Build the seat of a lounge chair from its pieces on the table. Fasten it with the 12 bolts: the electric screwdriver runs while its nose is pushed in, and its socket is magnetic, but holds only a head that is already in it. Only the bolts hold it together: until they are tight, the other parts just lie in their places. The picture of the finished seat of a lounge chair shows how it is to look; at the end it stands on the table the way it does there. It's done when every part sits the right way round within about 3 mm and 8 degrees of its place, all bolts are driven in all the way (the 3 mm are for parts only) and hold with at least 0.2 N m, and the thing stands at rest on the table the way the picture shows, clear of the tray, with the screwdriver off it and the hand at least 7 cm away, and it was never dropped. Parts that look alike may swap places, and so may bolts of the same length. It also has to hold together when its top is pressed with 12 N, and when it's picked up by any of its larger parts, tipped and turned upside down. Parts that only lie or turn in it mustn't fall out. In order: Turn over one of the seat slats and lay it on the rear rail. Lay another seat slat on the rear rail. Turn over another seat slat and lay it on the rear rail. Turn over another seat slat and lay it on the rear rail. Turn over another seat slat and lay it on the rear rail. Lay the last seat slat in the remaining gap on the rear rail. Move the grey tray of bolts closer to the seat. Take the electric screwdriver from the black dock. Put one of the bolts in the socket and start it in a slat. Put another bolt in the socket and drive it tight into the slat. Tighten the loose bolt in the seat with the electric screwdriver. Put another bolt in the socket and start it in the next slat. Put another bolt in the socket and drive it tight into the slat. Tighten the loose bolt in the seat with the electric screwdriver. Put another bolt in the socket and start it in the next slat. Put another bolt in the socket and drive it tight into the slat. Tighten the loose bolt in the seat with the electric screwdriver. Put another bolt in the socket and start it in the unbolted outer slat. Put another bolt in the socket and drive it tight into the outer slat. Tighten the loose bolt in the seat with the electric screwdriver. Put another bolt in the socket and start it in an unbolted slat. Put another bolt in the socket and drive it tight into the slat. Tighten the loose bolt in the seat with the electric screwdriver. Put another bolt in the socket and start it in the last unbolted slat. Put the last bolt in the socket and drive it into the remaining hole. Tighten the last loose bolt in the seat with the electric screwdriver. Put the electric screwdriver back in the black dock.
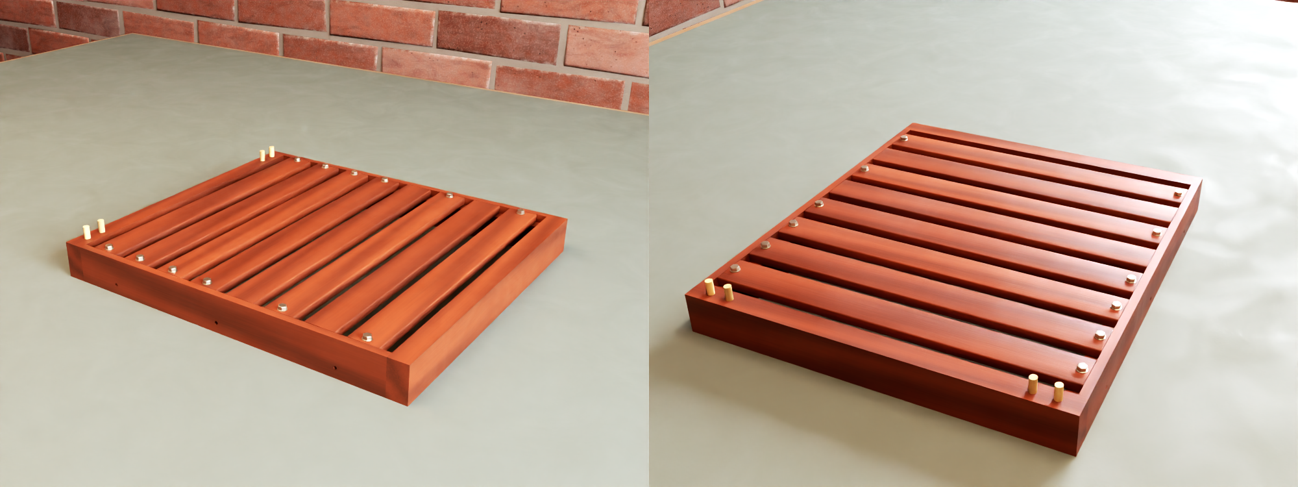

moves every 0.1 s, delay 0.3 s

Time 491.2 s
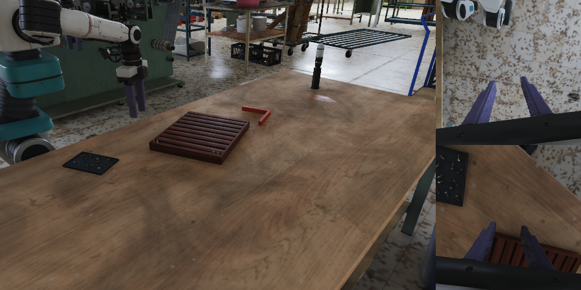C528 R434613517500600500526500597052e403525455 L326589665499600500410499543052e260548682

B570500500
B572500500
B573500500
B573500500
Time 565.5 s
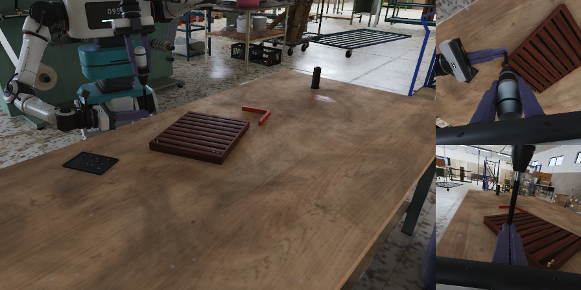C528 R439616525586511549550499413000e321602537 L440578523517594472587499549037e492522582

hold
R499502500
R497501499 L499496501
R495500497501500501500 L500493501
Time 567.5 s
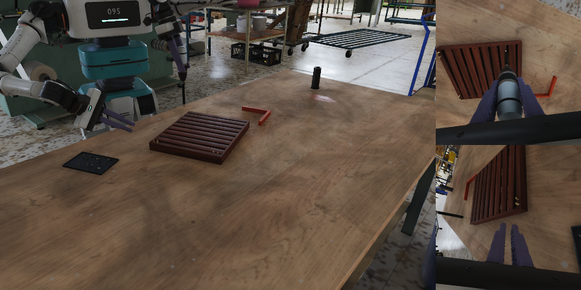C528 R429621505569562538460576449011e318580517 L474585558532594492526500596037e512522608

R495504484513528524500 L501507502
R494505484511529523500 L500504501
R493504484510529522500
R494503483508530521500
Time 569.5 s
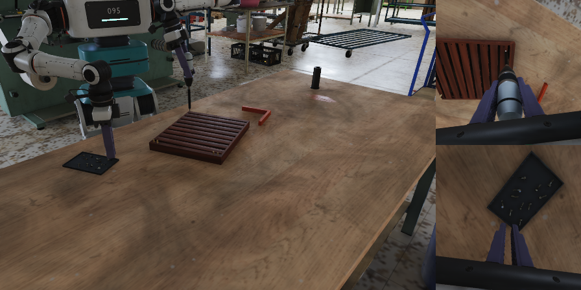C528 R419632476499600500480500598011e350560506 L477592563533594495517499598037e515525613

hold
hold
hold
hold
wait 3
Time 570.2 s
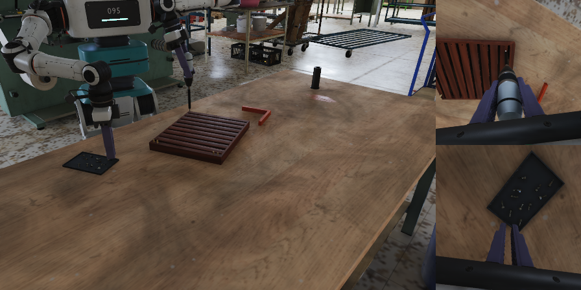C528 R419632476500600500479500598011e350561506 L477592563533594495517499598037e515525613

hold
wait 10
L499499499
L498499499
L497499499
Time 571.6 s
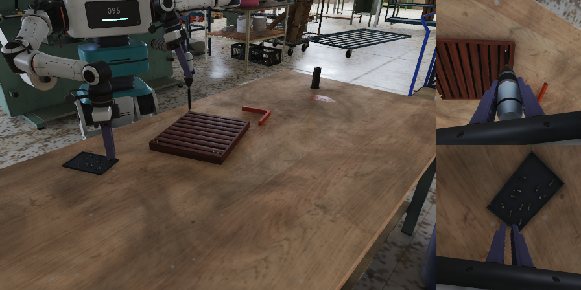C528 R419632476500600500479500598011e350561506 L477592563533594495517499598037e515525613

L496499500
L497499500
L497499500
hold
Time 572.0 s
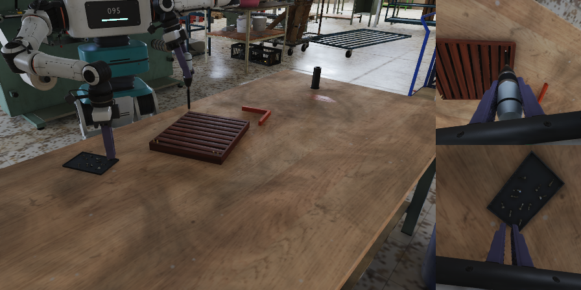C528 R419632476500600500479500598011e350561506 L477592563533594495517499599037e514525612

hold
hold
hold
hold
hold
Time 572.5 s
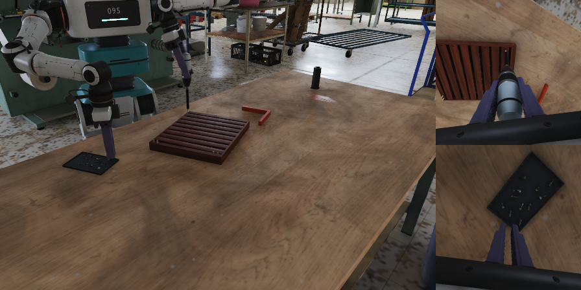C528 R419632476500600500479500598011e350561506 L476592563533594495517499598037e514525611

L500498500499500499500
hold
L499499500500500500500
hold
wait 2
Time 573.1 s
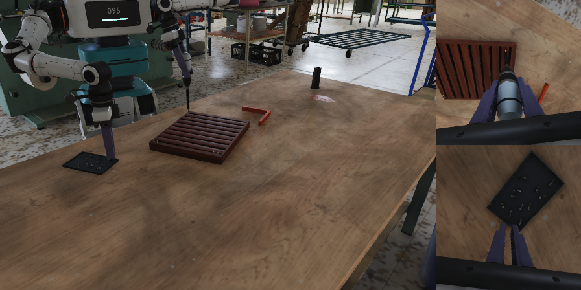C528 R419632476500600500479500598011e350561506 L476592563533594494517500598037e514525611

hold
hold
hold
hold
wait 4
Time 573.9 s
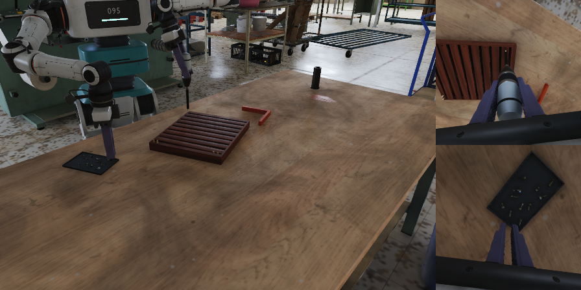C528 R419632476500600500479500598011e350561506 L475592563533594495517499598037e514525611

hold
hold
hold
hold
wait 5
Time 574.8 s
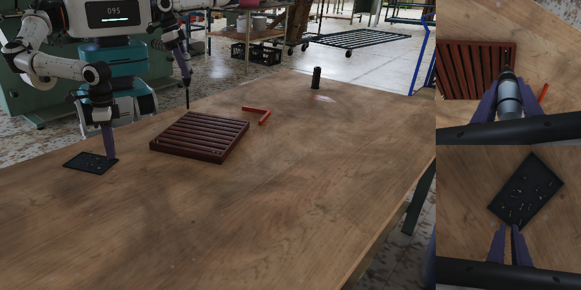C528 R419632476500600500479500598011e350561506 L475592563533594495517499598037e514525611

hold
hold
hold
hold
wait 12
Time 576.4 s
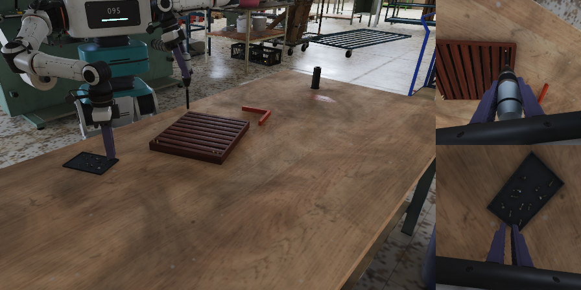C528 R419632476500600500479500598011e350561506 L475592563533594495517499598037e514525611

R500500500501500499500
R499501500501500496500 L498501500
R497502499502500491500 L497503500
R495503499503500486500 L497505501
R494504499503500483500 L497505501
R494504499504500482500 L498505501
R495503499504500482500 L499504500
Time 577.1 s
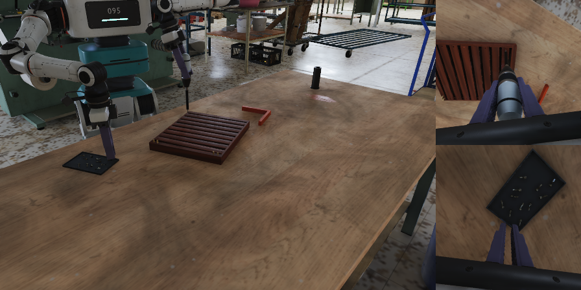C528 R419632476504600501479500598011e346562506 L475593563533594495517500598037e514525610

R495504499503500485500 L500504500
R495506499502500489500 L500504500
R498507500 L499503500
R499507500 L499502500
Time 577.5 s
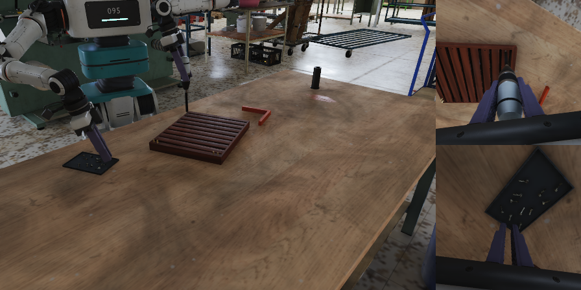C528 R416634475532595507479500598011e329567508 L474595563533594495517499598037e514526609

R501506500500500499500
R500504500
hold
hold
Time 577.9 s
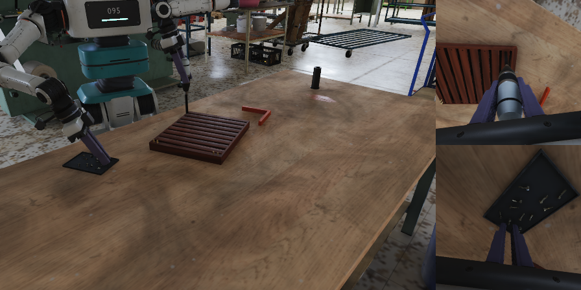C528 R415637475541591509479500598011e324570510 L474597563533594495517499598037e514527609

R500500500500500501489
hold
R500500500500500500500
hold
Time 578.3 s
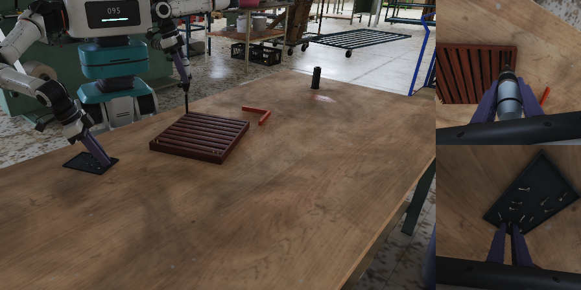C528 R415638475541591509479500598011e324570510 L474597563533594495517499598037e514527609

hold
hold
hold
hold
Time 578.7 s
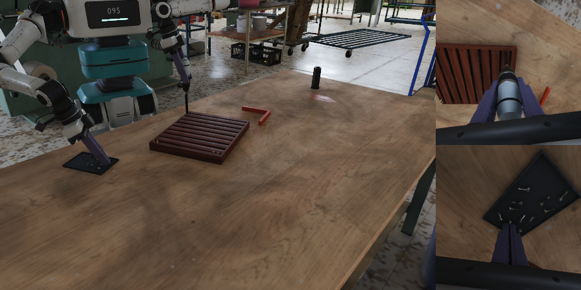C528 R415638475541591509479500598001e324570510 L474597563533594495517499598037e514527609

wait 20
R500497500 L500501500
R500493500 L500502500
R500493500500496500500 L500504500
R500497500500490500500 L500506500
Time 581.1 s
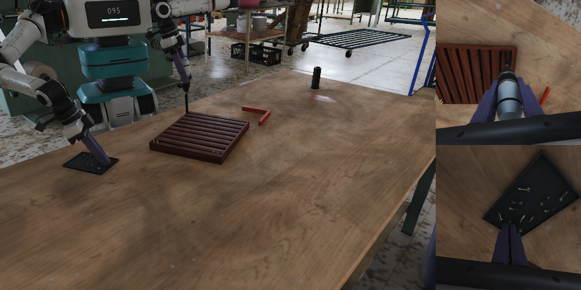C528 R415638475541591509479500598001e324570510 L474597563533594495517499598037e514527609

R500500501500483500500 L500506500
R499500501500477500500
R498500501500474500500
R498500501500474501500
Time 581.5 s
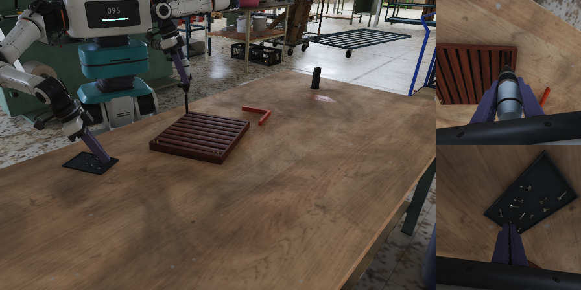C528 R415636475541591510475500597001e325569510 L474598563533594495517499598037e514528609

R498501501500474501500
R498500501500474500500
R498500500499478500500
R499500500499484500500
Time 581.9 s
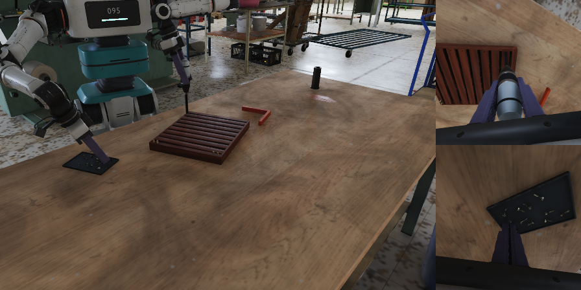C528 R414636476533591526439500579001e335568508 L474598563534594495517499598037e514528609

R499503500500491500500
R499505499
R500505499
R500505500499500500514
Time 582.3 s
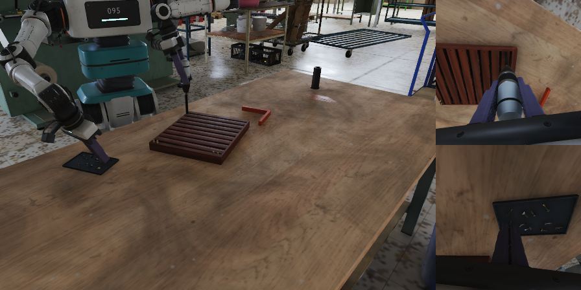C528 R413636476525591534418500558001e347565507 L474598563534594495517499599037e514528609

R500503500500500500506
hold
R501500499500500500500 L500502500
L500500500
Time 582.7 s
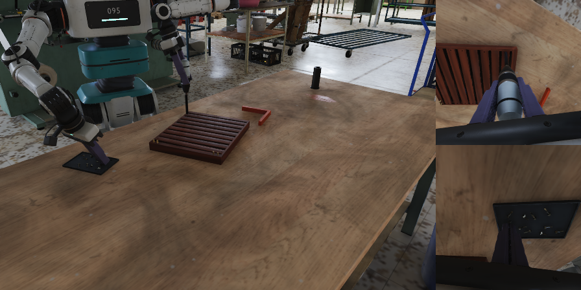C528 R413638476523591536415500553001e349565507 L474598563534594495517499598037e514528609

R500501500497500502500 L500499499
R500501500494500504500 L500499499
R500501500491500506500 L500499500
R500501499488500508500
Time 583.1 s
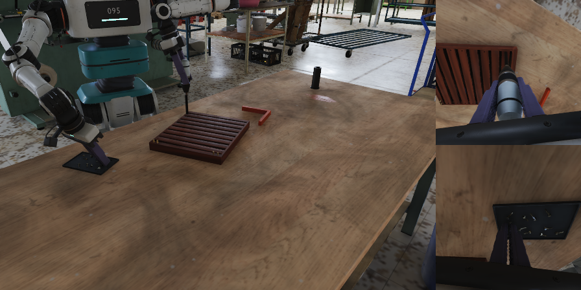C528 R413638476523591536415500553005e349565508 L474598563534594495517499599037e514528609

R500501500486500509500
R499501500485500509500
R499502500486500509500
R499502499488500508500
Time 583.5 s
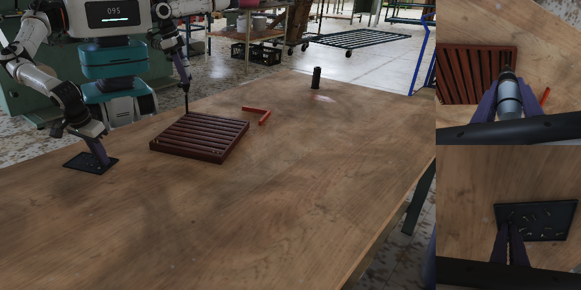C528 R413638476514596523415500553005e345565507 L474598563533594495517499598037e514528609

R500501499493500505500
R499500499497500502500
R498500498
R498501497
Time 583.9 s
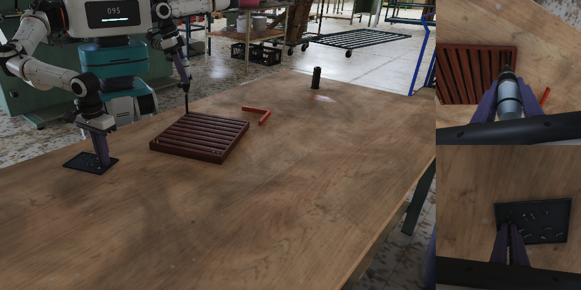C528 R412639476503600504415500553005e344563506 L474598563533594495517499598037e514528609

R499501497
R499501499501500500495
R499501499
R500501500500500500500
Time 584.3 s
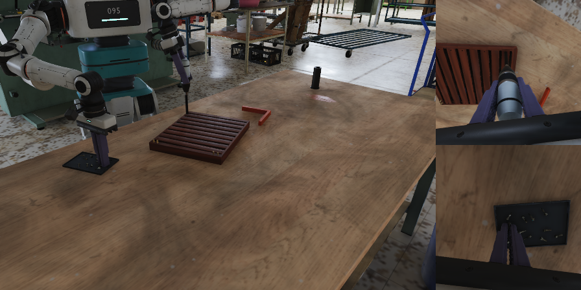C528 R412639475500600499415500553005e345563506 L474598563533594495517499598037e514528609

hold
hold
hold
hold
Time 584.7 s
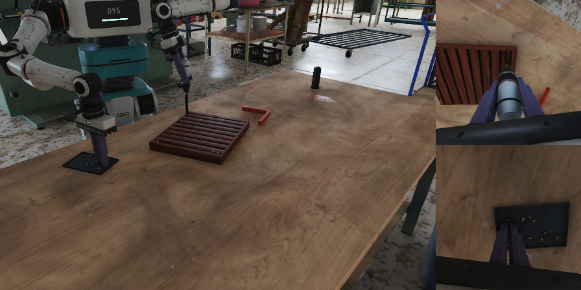C528 R412640474500600500415500553001e345563506 L474598563533594495517499598037e514528609

hold
hold
hold
hold
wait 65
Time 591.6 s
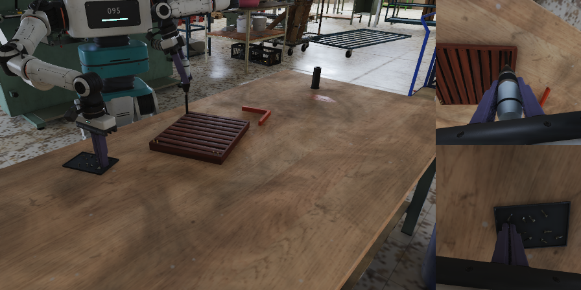C528 R412640474500600500415500553001e345563506 L474598563533594495517499598037e514528609

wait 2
R500498500 L500499499501500500500
R500496500 L500499497502500500500
R500492501500498499500 L500499496503500500500
R501489503501495498500 L499500494504500500500
R503488505502491495500 L500500492506500500500
R505488508503486492500 L500500490507500500500
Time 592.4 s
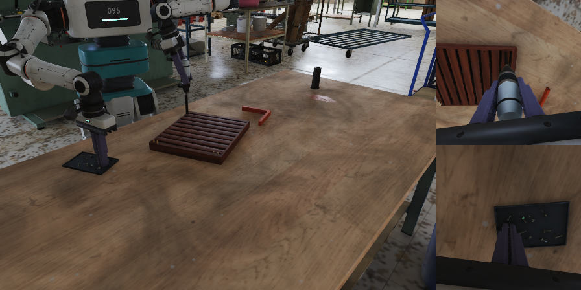C528 R412638474500600500415500553001e345563506 L474598562533594497517497598037e513528608

R507490512504481489500 L500501489509500500500e488493482
R508492516504476487500 L499502487511500500500e483488478
R508494517503474485500 L499503486511501500500e481488477
R509495518502473484500 L499503487511501500500e480489478
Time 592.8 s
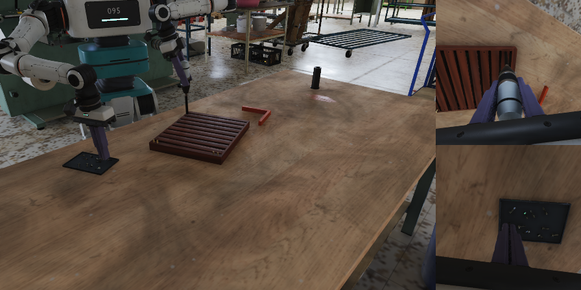C528 R413633477509600504408506538001e341561506 L474598558533594507517486598037e510528602

R510494519500473482500 L500502488510500500500e481492480
R510494518499474481500 L500501489509500500500e483496482
R508494518498475481500 L500500491507500500500e486496485
R508494518497475481500 L500498492505501500500
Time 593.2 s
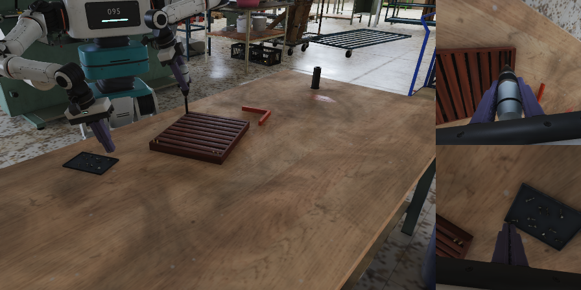C528 R417631485527595515404527500001e332564506 L474599552533591524517469594037e502523592

R509494518495475480500 L499495494503501500500e489494493
R509494518494476479500 L497492495501501500500e491489496
R508493519493478478500 L495488494499503501500e492485499
R507492518491479477500 L493486493498505503500
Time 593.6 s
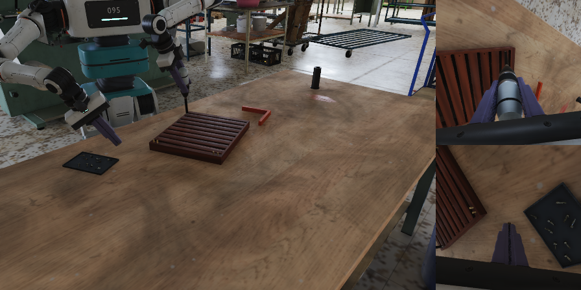C528 R420628492544587524419550469001e324567509 L474599549533589533517460590037e496521585

R507493518490480477500 L490486492497508503500
R507492517490481476500 L488484490496510504500
R508493518489482476500 L484484488495511505500
R508493517487483475500 L482484487494513505500e498488503
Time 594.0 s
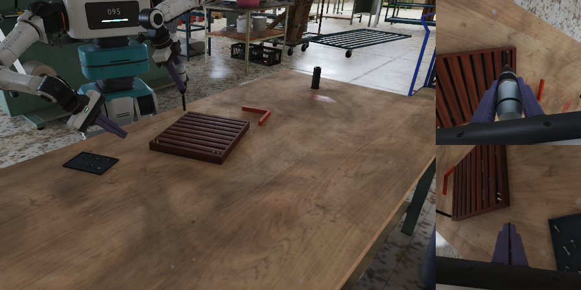C528 R424626500560572533455566440001e318573513 L472595546532589531522461589037e493517585

R508492518486485475500 L480484485493515505500
R507492518486486474500 L478483484492517505500
R507492517485488474500 L478483484491517505500
R507492516485489474500 L477483484491517504500
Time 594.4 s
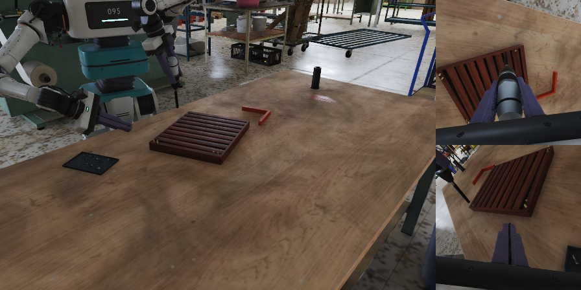C528 R428622508575552542503560420001e314580518 L465588540530594516543471586037e492512586

R507492517485491474500 L477483485491517503500
R507493517485493475500 L477483485491517503500
R509494517486495479500 L479486486492515503500
R512496516489496483500 L482489487493514502500
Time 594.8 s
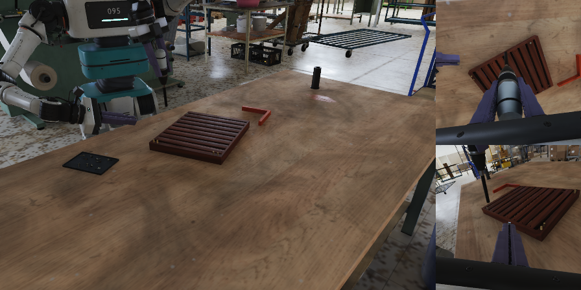C528 R431619514582533546534538414001e313589525 L456582534526596498563484576037e492509588

R513498513493497488500 L484491489494512501500
R513499510496499493500 L488493492495509500500
R510500508498499497500 L490496494496507500500
R507501505 L493498496497505501500
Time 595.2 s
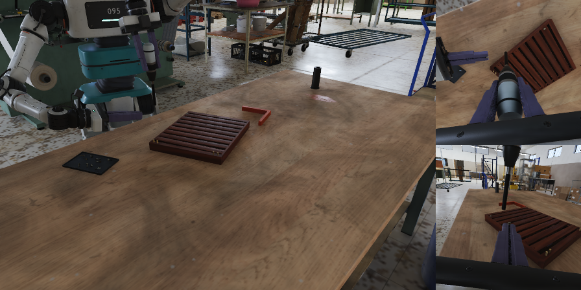C528 R436616522586513549549505413001e316597533 L447576527520596479581496559037e492507588

R504501502 L496499497498503501500
L498500499e499497501
L499501500
hold
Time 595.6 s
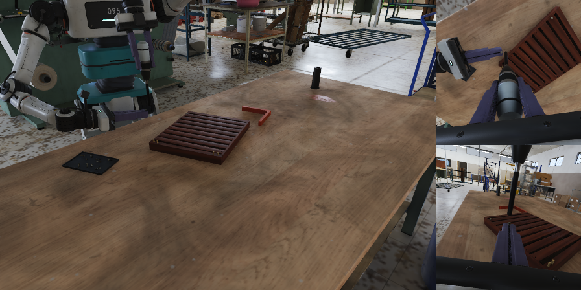C528 R439616525586510550550500414001e320600534 L443575525517594472586500551037e491507588

hold
hold
hold
hold
hold
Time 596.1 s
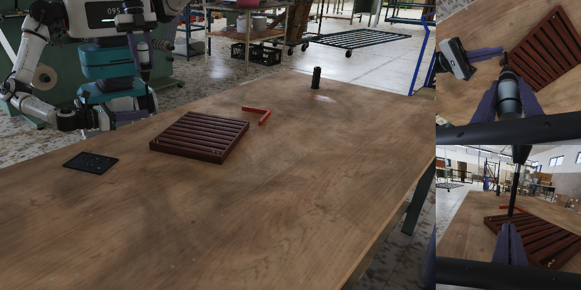C528 R440616525586511550550500413001e320600534 L442575524517594471586500550037e491507588

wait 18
L499499499
L497501498
L495503498
L495504497
L497504498
R500499500 L499504500
L500504501
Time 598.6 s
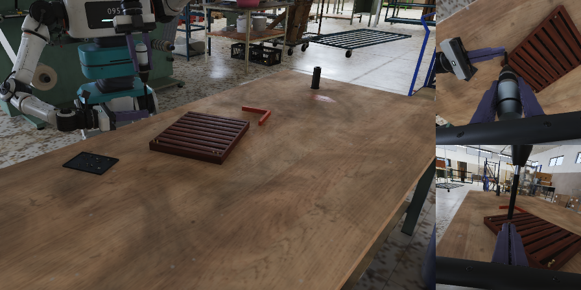C528 R440616525586511550550500413001e320600534 L441576523517594471586500550037e490507587

L500505500
L500506500
L500507501
L500506501
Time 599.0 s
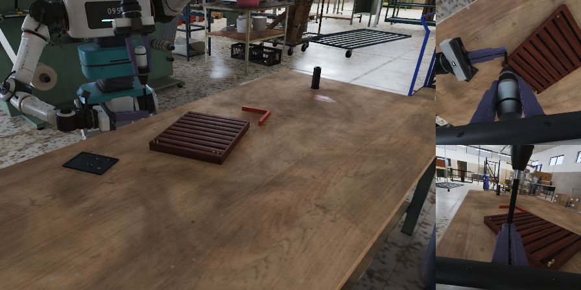C528 R440616525586511550550500413001e320600534 L441578523517594471586500550037e490508586

hold
hold
L500500501
L500498501
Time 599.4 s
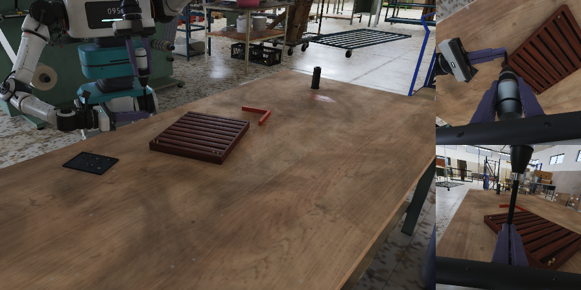C528 R440617525586512550550500413001e320599534 L441580523517594471586500551037e490509586

R500497500500500499500 L500498501
R500498500
L499501500
hold
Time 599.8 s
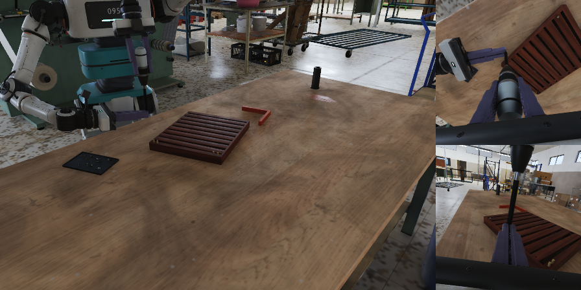C528 R440616525586511550550500413001e320599534 L441579523517594471586500550037e490508586

hold
L500501501
hold
hold
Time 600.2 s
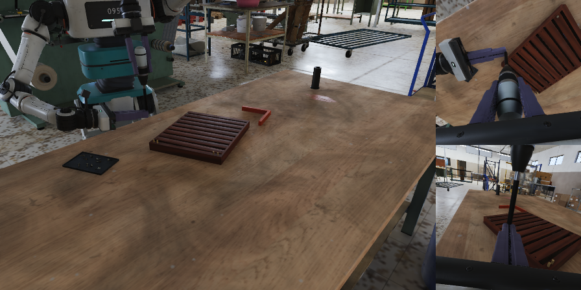C528 R440616525586511550550500413001e320599534 L441578523517594471586500550037e490508586

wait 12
R500499500500500499520
hold
hold
hold
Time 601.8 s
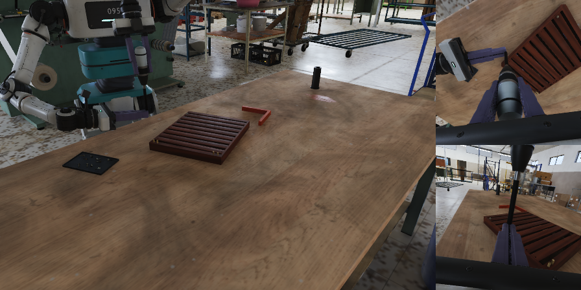C528 R440616525586511550550500413001e320599534 L441578523517594471586500550037e490508586

R499502500 L500497499
R497501499 L500495500
R493501496500500501500 L501493500
R490501493499500503500 L504491501
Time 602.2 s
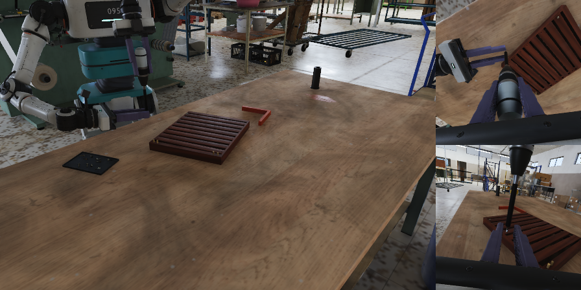C528 R440616525586510550550499413021e320600534 L441579523517594472586500550037e490508586

R488502488497500505489 L509491501
R485503483495500508500 L517492503
R484504479493500511500 L526495504
R484506476491500515500 L534498505
